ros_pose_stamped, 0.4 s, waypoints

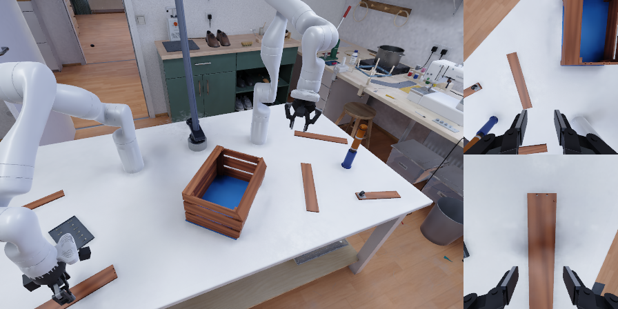R 585 -538 57, 0 0 -100, 96 28 0, 66. L 379 319 301, 0 0 -100, -68 -73 0, 41. Camera 1016 -216 807, -71 29 -64, 36 93 3
right_pose: {position: {x: 0.5850, y: -0.5380, z: 0.0569}, orientation: {x: 0.599, y: 0.801, z: 0.001, w: 0.001}}
right_gripper: {position: 0.0661}
left_pose: {position: {x: 0.3792, y: 0.3188, z: 0.3014}, orientation: {x: 0.930, y: -0.368, z: 0.001, w: 0.001}}
left_gripper: {position: 0.0411}

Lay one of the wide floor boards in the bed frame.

right_pose: {position: {x: 0.5791, y: -0.5161, z: 0.0268}, orientation: {x: 0.599, y: 0.801, z: 0.001, w: 0.001}}
left_pose: {position: {x: 0.3793, y: 0.3187, z: 0.3014}, orientation: {x: 0.930, y: -0.368, z: 0.002, w: 0.001}}
